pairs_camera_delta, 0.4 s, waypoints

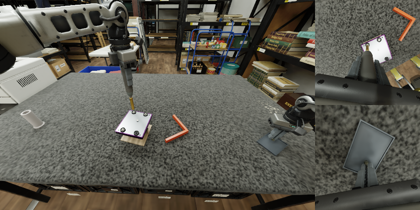R 565 156 524, 0 77 64, -90 -27 33, 4. L -123 -100 442, 0 77 64, 61 50 -61, 32. Base. Camera 469, 0 -77 -64

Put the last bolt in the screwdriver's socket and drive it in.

R: position x=-1 y=-4 z=-3 rotation rx=+0.1 ry=-0.1 rz=+0.0 grip=-4 | L: position x=+17 y=+1 z=-9 grip=-31 | base forward=+0 left=+0 turn_left=+0.0
